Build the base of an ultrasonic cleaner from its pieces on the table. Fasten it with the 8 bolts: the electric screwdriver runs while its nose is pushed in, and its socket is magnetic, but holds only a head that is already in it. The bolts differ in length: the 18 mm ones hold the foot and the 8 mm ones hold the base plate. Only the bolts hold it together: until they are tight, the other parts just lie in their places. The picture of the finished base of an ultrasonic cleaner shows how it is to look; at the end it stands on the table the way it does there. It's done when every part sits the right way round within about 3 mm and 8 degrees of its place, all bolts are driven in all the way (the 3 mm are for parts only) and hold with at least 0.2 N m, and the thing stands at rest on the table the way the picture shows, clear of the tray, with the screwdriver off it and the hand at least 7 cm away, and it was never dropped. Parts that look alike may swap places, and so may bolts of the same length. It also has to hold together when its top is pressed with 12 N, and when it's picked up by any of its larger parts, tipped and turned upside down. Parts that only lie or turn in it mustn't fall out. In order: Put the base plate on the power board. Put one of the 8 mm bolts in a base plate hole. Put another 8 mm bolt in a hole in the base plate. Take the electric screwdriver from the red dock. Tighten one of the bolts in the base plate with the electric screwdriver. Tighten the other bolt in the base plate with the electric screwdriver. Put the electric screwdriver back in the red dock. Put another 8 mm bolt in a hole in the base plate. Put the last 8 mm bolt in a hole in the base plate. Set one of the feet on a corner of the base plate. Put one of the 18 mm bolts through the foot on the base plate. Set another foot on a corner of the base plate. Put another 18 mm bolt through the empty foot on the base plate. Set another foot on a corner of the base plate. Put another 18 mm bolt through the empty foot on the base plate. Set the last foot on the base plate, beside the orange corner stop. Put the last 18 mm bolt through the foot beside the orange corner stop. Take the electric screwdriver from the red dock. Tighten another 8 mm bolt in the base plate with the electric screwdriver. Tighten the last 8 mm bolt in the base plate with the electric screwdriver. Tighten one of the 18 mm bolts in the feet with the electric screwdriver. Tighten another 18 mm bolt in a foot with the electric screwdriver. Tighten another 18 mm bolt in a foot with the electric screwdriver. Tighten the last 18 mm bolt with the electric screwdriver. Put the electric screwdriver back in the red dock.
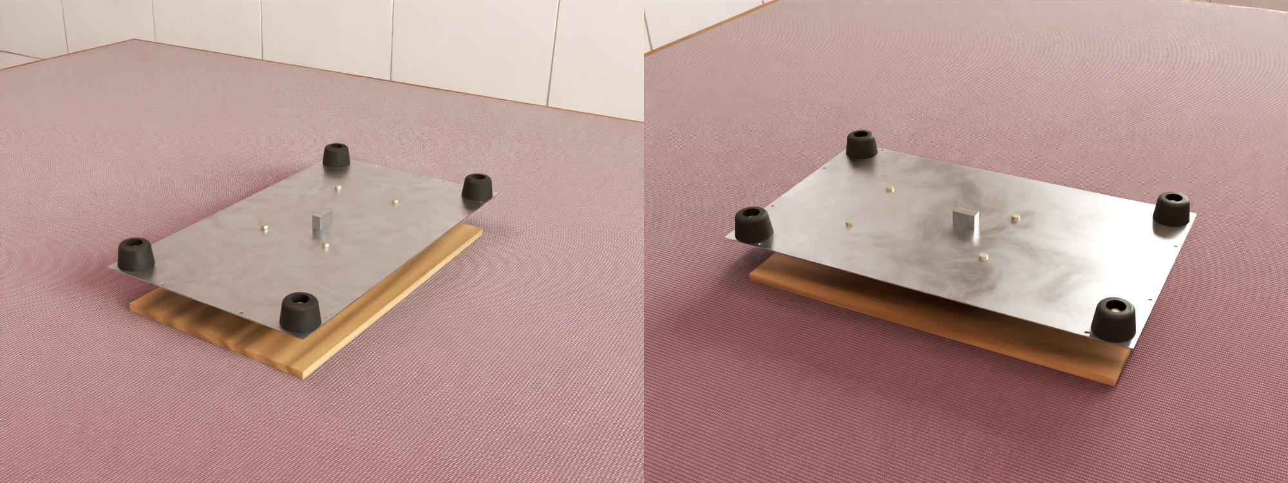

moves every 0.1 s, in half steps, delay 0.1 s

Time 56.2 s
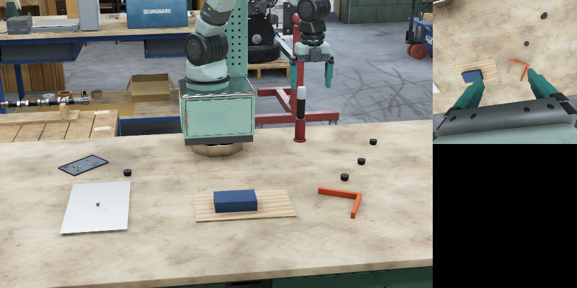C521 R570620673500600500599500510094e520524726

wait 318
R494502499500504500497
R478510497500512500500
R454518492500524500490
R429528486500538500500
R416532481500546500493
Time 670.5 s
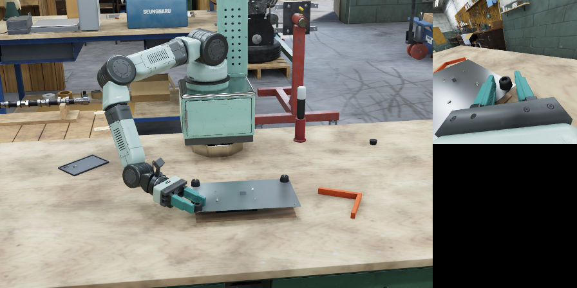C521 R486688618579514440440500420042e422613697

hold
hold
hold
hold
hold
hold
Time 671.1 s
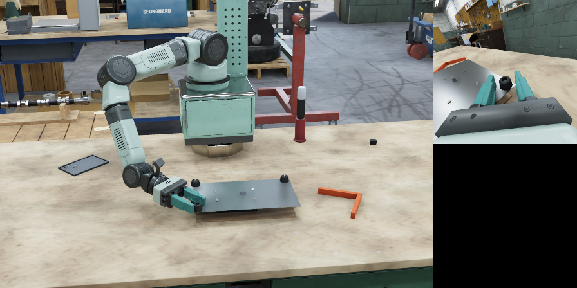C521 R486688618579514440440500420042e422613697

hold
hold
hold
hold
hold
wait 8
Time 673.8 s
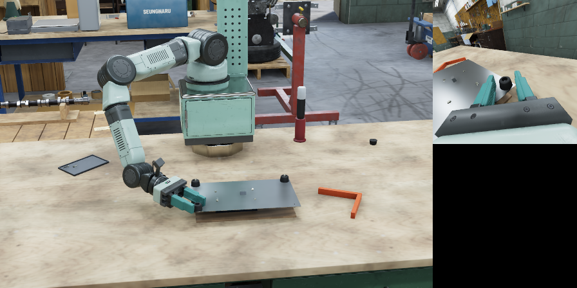C521 R486688618579514440440500420042e422613697

hold
hold
hold
hold
hold
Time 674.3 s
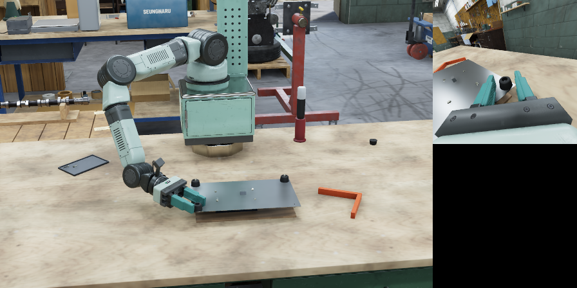C521 R486688618579514440440500420042e422613697

hold
R500494500
R498476501
R489460508501498502503
R465454527504496505500
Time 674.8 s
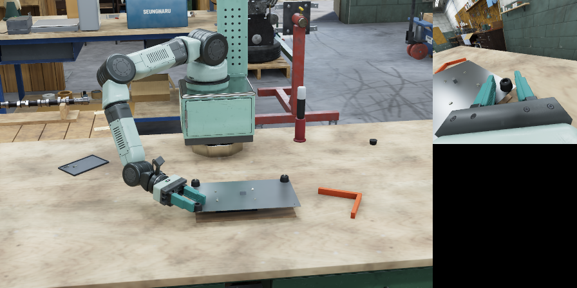C521 R485685618579514440440500420042e421608698

R443456548506492508497
R430464560508488511500
R425472564508488511492
R419478566507488512500
R418484567507488512500
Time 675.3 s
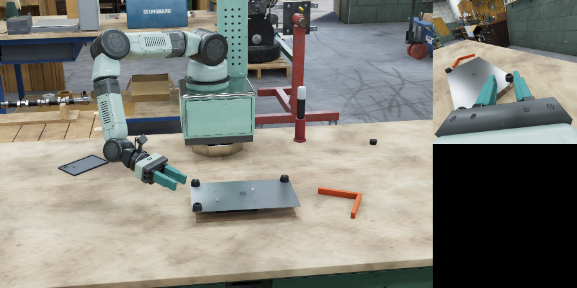C521 R470675630581524447445500416037e417592705

R420486570507488512500
R426488571507488512497
R423490568507488512507
R425494564507488512500
R422500566507488512500
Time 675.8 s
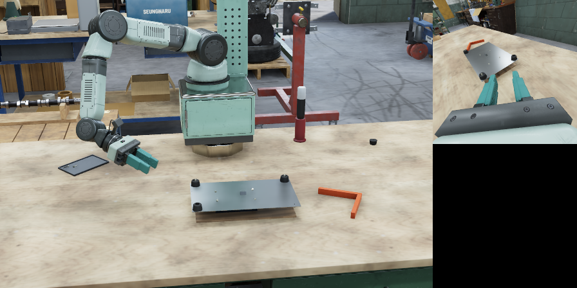C521 R449671649583536457454499411034e415579713

R422504566505486514496
R420506570506486515500
R420506570505488514500
R420506570505488514500
R422506569505488514500
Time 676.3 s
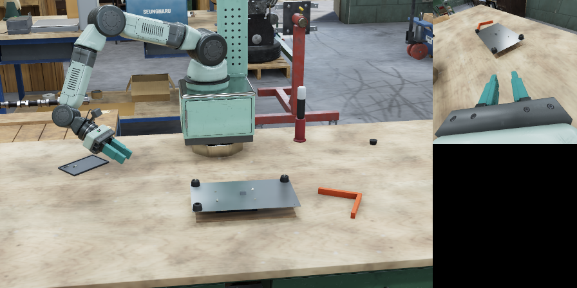C521 R427672668581549469465499406030e413576719

R422510566505488514500
R425512564505488514500
R428512564504490515500
R425514569504490515500
R422514569502488513500
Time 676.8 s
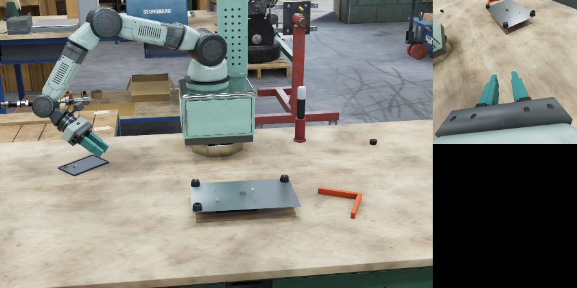C521 R404675688576562480476499403030e409579725

R419518569502488513500
R421524567504488515500
R424528565504490515500
R424534565502490513500
R429542561502490513500
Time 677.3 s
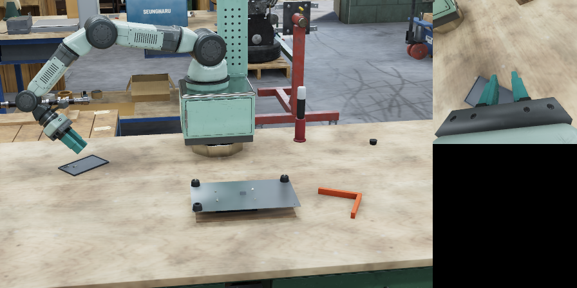C521 R383681707569572490486499401030e404591732

R443546548501492512500
R461546532500494507500
R481540512
R496530501500498503500
hold
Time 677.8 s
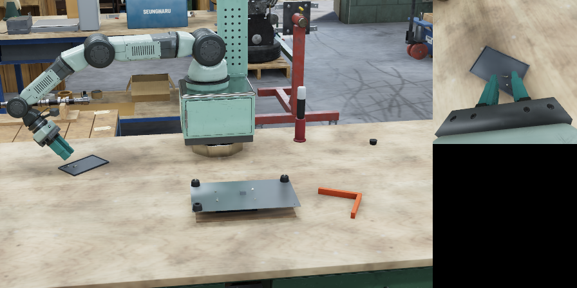C521 R372691716565576494492499400030e402604735

hold
R499500498
hold
hold
hold
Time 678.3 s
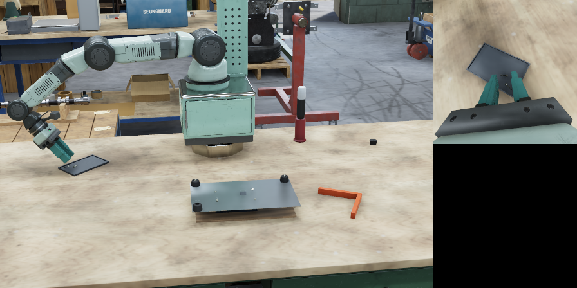C521 R372693716564577494492499400030e402605734

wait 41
R500504500500502500482
R501512502
R503518500500502500500
R503516500
R500510500
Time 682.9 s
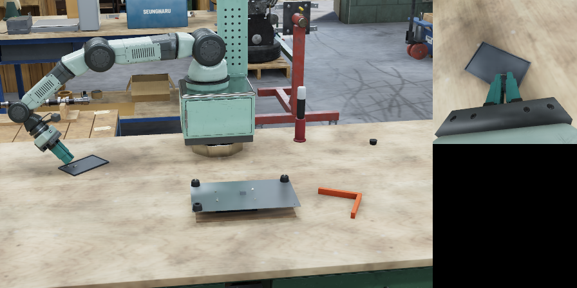C521 R372696716564577494491499400012e402607735

hold
R500502500
hold
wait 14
R500502500
R500506500
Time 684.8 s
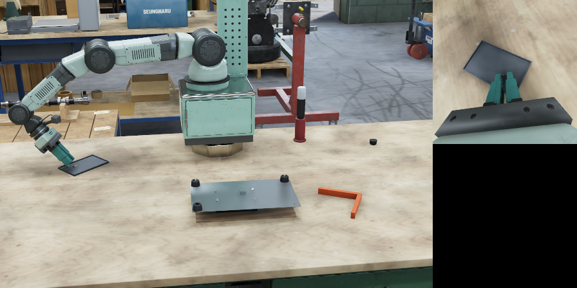C521 R372697716564577494491499400012e402607735

R500508500
R500508500
R500508500
hold
R500502500
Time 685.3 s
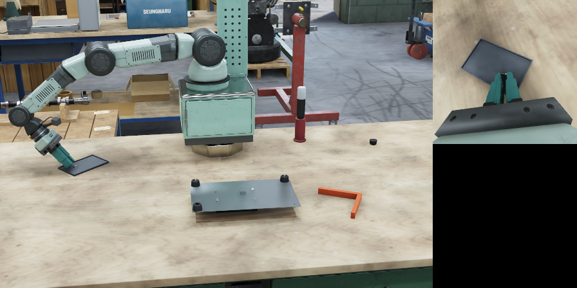C521 R372699716564577494491499400012e402609735

R500502500
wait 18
R500500500
hold
R500500500500500500497
hold
R500500500500500500497
hold
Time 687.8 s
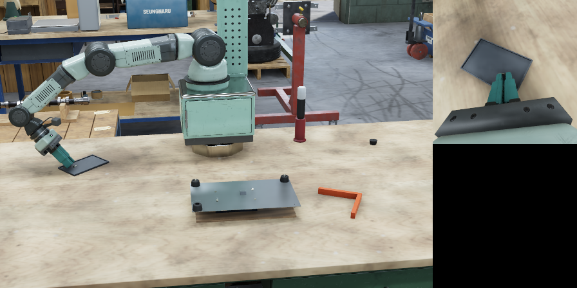C521 R372699716564577494491499400006e402610735

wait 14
R500498500
R500490500
R502484499
R518488491
R537494482
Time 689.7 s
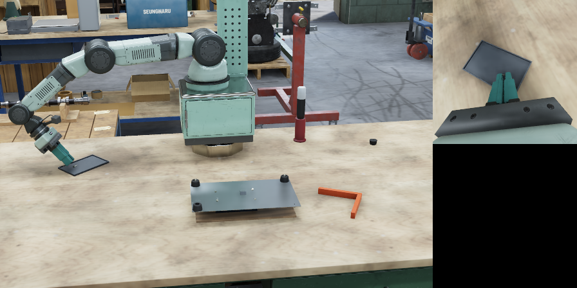C521 R374696716564577494491499400006e402605734

R540498480
R532500483
R518508491
R508514497
R500512500
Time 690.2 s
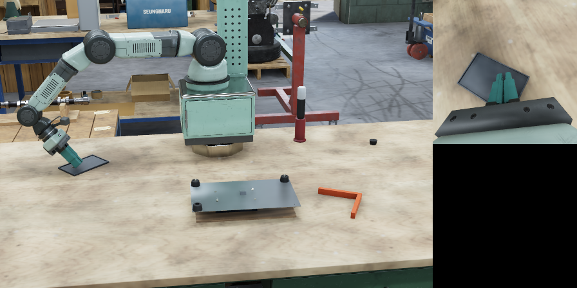C521 R381698712564577494491499400006e403599731

R498506501500500500506
hold
hold
hold
hold
R500494500
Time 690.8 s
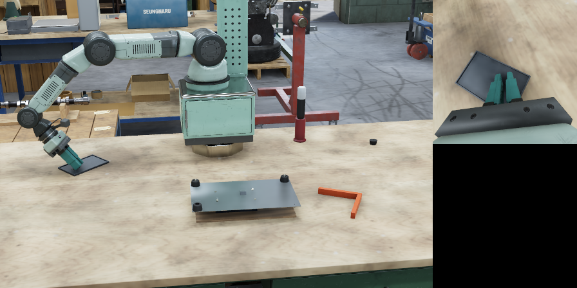C521 R381698712564577494491499400012e403600731

R500488500
R502490499500494513500
R503496500498486527512
R502498503497482532500
R501502504497484532500
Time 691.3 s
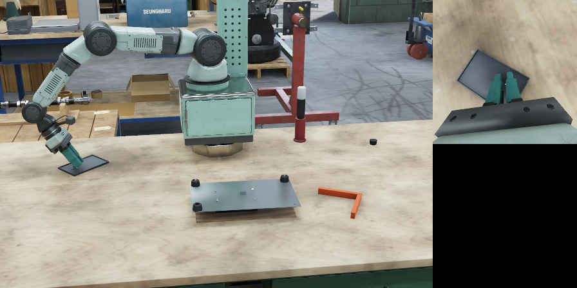C521 R381697713551586497500497400012e406587729

R501502502496484531500
R501502502497484530500
R501502502497484530500
R501502502497484530500
R501502502498486527500
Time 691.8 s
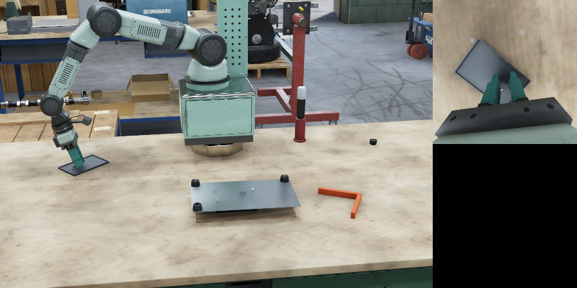C521 R381698713524597500516497401024e411573726

R501502502498488524500
R500504500498490521500
R500502500498490521500
R500502503499490518500
R500502503498492514500
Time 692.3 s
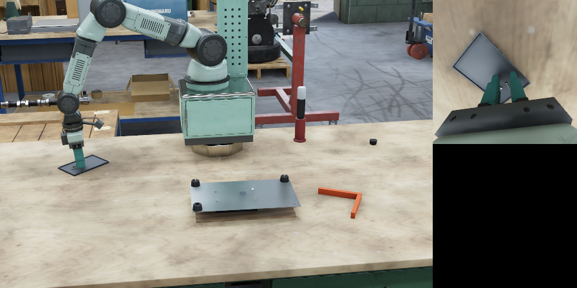C521 R381698714504600500526499404024e415567724

R500502500499496508500
hold
hold
R500500500500500500500
Re506500485
hold
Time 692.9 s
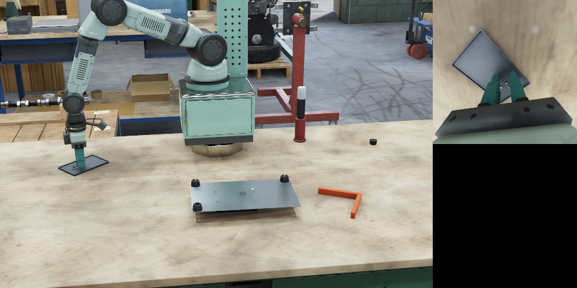C521 R381698714500600500528500404024e416566724

R501500502
hold
hold
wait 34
R500500500500500500486
R500500500500490500500
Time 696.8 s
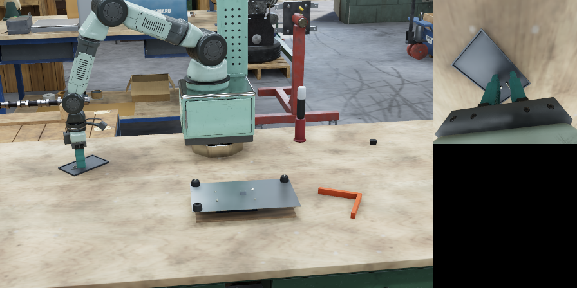C521 R381698714500600500528500404024e416566722

R498500501500480500500
R498500501500474500500
R497500500500472500500
R497504500500480500500
R498508501
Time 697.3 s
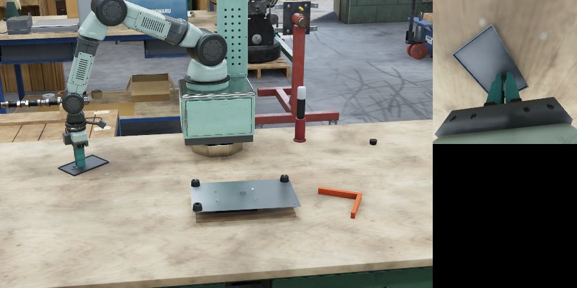C521 R381699714500600500548500412010e415567724

R500510500
R500508500
R500506500
R500506500
hold
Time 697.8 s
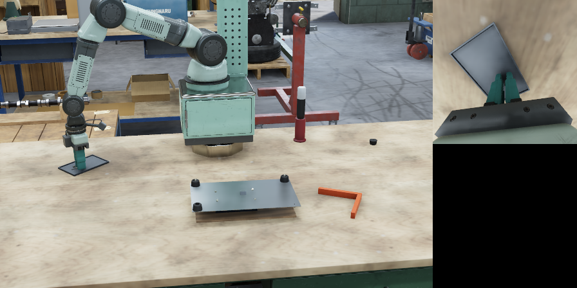C521 R381701714500600500548500412010e415568724

hold
hold
R500502500
hold
hold
hold
hold
hold
hold
hold
hold
hold
hold
hold
hold
hold
hold
R500500500
R500498500
hold
R500498500500500500497
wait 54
R500494500500500500497
R500474497
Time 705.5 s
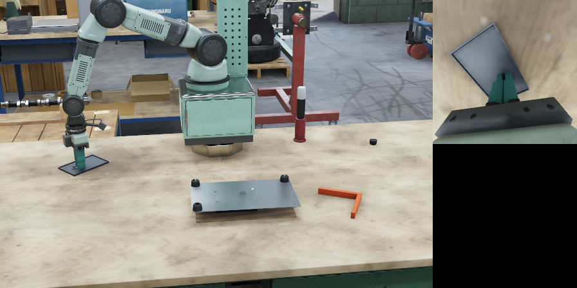C521 R381700714500600500548500412006e415568724

R511456492502502496500
R538448474506508488505
R559446458510514480500
R570442447512516476500
R575446443511518474500
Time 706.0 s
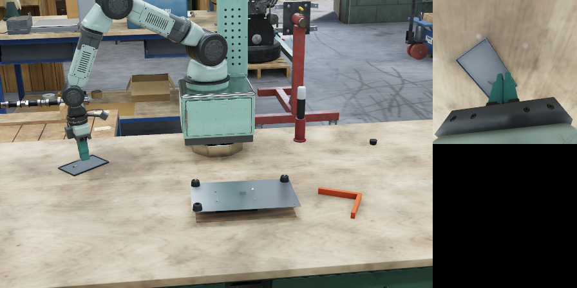C521 R390687707510599504542500409005e425558716

R577456439510518473500
R579462438511518472500
R579464435510520470500
R579464433507520470500
R582466433507520470500
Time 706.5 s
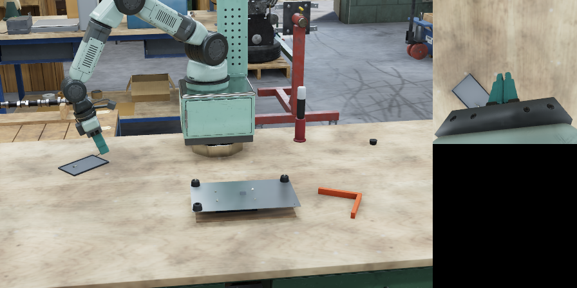C521 R412676690537592509524500403005e433555708

R582468433504520469500
R578476434503520468500
R575480431503520468500
R577484429503520468500
R574486432500520470500
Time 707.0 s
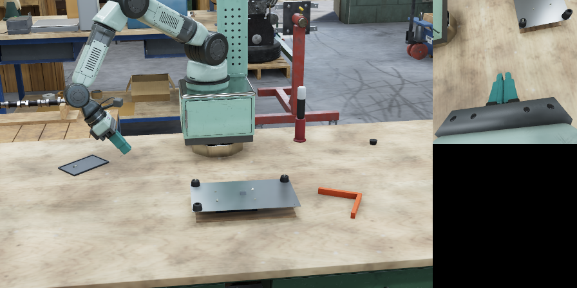C521 R434668671564577504506500400005e434559702

R575490436499520468500
R575494436499520468500
R576498438496520468500
R577500437496522468500
R577502437494522469500
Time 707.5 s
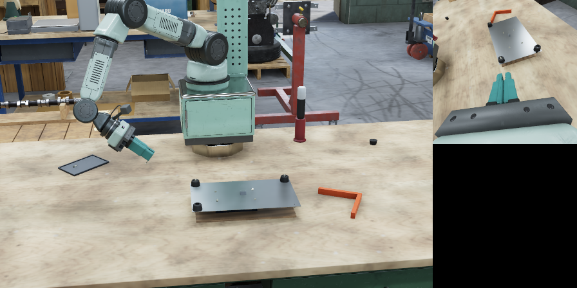C521 R454666653583555489487500401005e432568698

R576506438493520470500
R576508438493520470500
R576512435492522469500
R572516436490522470500
R564522442490520473500
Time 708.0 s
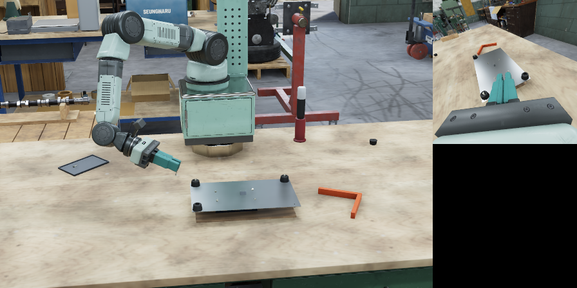C521 R473668637591531472470500404005e430579694

R550528457490516480500
R537532469494512485500
R516532485
R503526498
R498516501
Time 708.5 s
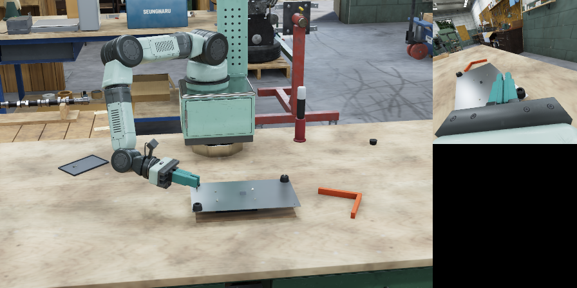C521 R485675626590512459459500409005e428596690

hold
R500500500
hold
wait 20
R501502494
R501504474
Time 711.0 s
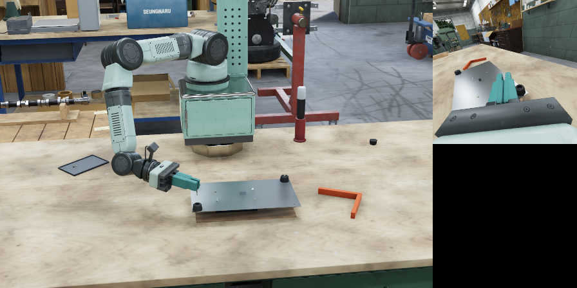C521 R485677626590513459459500409005e429598690

R501506459
R502506463
R502506476
R500506487
R499508496
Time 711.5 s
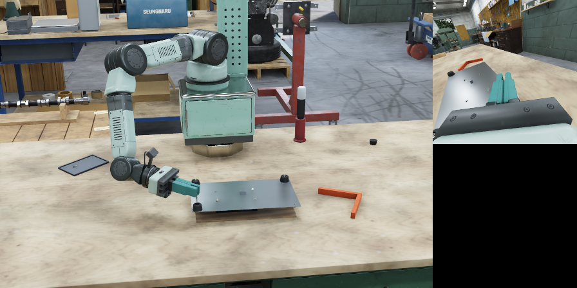C521 R485678618590513459459500409005e432602687

R500510500
R500508500
hold
R500500500
hold
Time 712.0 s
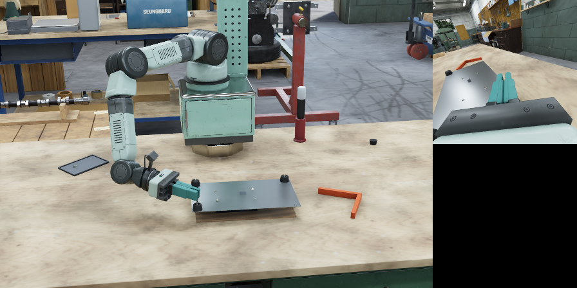C521 R485680618590513459459500409005e432603686

hold
Re494504505
hold
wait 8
R500502500
R502502499
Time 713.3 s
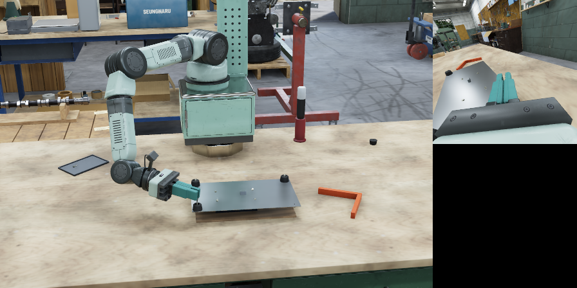C521 R485680618590513459459500409005e431604687

R502502499500502503500
R502504499
R500504500
R500506500
hold
